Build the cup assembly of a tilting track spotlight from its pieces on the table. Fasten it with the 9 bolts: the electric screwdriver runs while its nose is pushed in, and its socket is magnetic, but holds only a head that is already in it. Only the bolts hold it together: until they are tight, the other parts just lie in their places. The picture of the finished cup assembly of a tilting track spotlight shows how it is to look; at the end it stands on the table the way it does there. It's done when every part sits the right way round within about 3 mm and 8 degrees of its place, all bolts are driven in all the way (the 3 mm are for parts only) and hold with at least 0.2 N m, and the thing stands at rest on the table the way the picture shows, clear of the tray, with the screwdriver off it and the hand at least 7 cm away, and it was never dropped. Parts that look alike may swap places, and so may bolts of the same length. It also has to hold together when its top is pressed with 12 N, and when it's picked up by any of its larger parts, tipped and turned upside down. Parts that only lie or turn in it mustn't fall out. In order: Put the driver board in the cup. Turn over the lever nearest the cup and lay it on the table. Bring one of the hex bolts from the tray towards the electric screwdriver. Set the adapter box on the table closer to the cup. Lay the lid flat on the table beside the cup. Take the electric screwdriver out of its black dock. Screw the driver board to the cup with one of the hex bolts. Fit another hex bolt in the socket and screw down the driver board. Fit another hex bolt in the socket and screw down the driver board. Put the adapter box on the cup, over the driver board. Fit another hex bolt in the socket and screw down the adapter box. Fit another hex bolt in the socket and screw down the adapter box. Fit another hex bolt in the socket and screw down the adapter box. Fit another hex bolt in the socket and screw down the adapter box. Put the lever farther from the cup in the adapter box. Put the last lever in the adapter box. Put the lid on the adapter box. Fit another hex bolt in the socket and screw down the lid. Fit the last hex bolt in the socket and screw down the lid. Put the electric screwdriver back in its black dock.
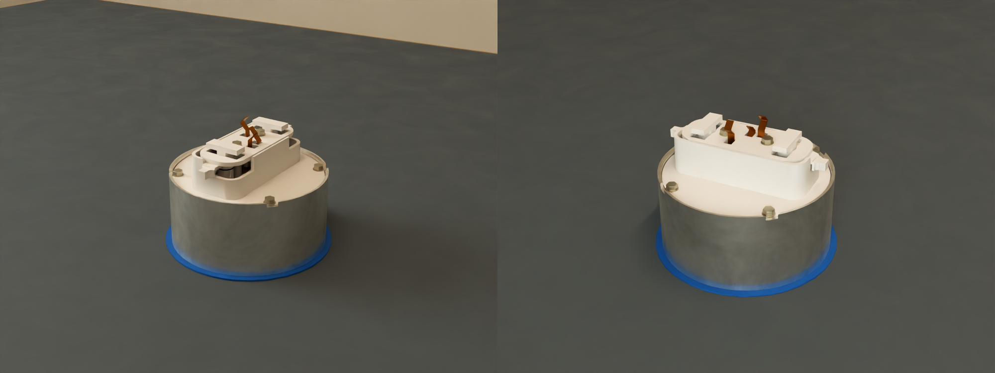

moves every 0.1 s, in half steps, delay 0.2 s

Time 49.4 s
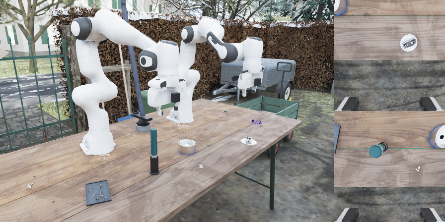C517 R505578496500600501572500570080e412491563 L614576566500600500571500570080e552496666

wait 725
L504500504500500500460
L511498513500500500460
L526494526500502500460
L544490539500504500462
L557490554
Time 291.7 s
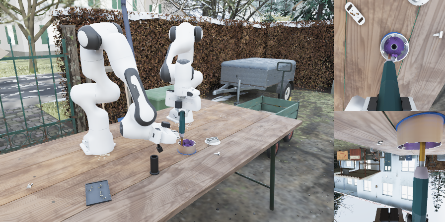C517 R516619536590523536463500593002e428498538 L523603557500600500584500446028e533496661

hold
hold
hold
hold
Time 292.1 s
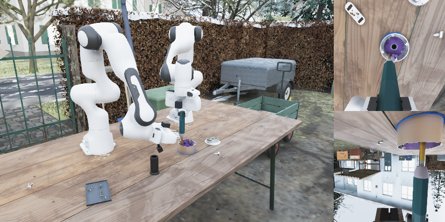C517 R516619536590523536463500593002e428498538 L523603556500600500584500446028e533496661

hold
L500502502
L500500502
L502500502
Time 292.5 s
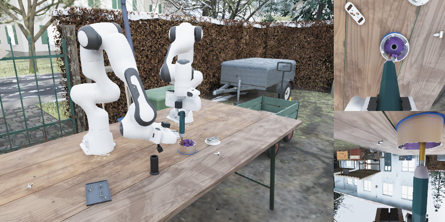C517 R516619536590523536463500593002e428498538 L523603557500600500584500446028e533496661

hold
hold
L500502500
L500506500
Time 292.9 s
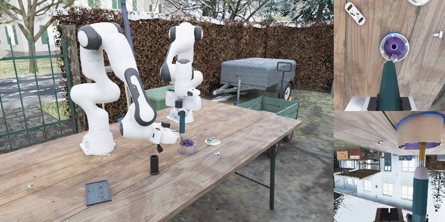C517 R516619536590523536463500593002e428498538 L524602557499600500584500446028e533496662

L500508500
L500508500
L500508500
L498508500
hold
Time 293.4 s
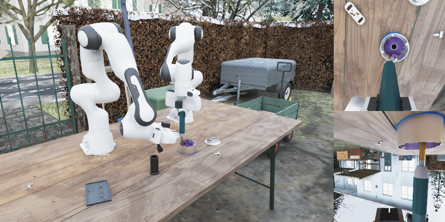C517 R516619536590523536463500593002e428498538 L523603557499600500584500446028e533496661

hold
hold
hold
L500506500498502500500
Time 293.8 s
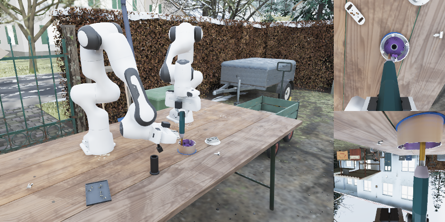C517 R516619536590523536463500593002e428498538 L523603557500600500585500447028e533496661

hold
hold
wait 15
L502502502
L502500502
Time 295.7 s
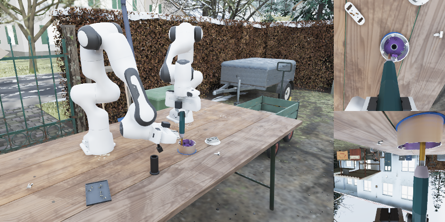C517 R516619536590523536463500593002e428498538 L523603557500600500584500446028e533496661

L502500500
hold
hold
hold
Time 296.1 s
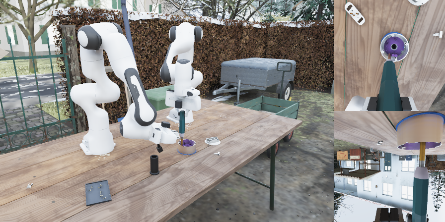C517 R516619536590523536463500593002e428498538 L523603557500600500584500446028e533496662

hold
L500506500
L502508500
L502508500
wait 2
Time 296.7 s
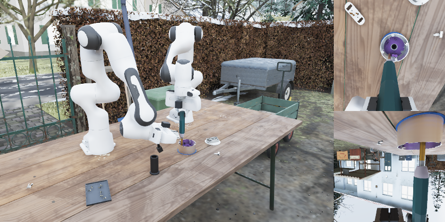C517 R516619536590523536463500593002e428498538 L524603557499600500585500447028e533496662

hold
hold
hold
hold
hold
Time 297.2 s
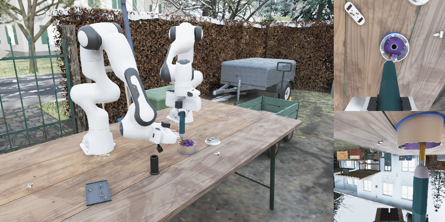C517 R516619536590523536463500593002e428498538 L524603557499600500584500446028e533496662

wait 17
L500506500500498498500
L500506500500494498500
L500502500
L502496500
L502492500
L502490498498498500500
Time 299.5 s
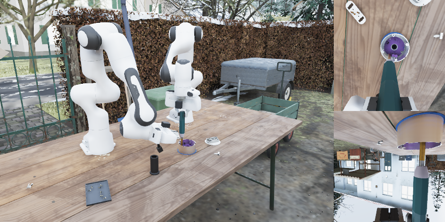C517 R516619536590523536463500593002e428498538 L523603557500600500586500448028e533496662

L502484498
L500482496500500498500
L498488498
hold
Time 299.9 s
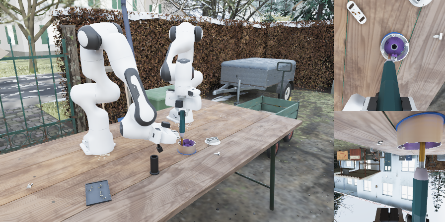C517 R516619536590523536463500593002e428498538 L524601556500600499586500449028e533496663

hold
hold
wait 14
L500494500
L500486500
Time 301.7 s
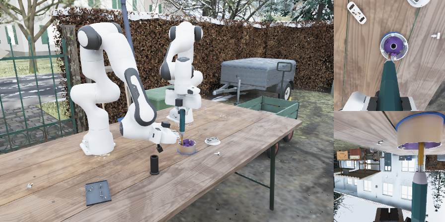C517 R516619536590523536463500593002e428498538 L524600556500600500586500449028e533496663

L500472500
L500454498500502500500
L498434496500504500500
L495418492500508500500
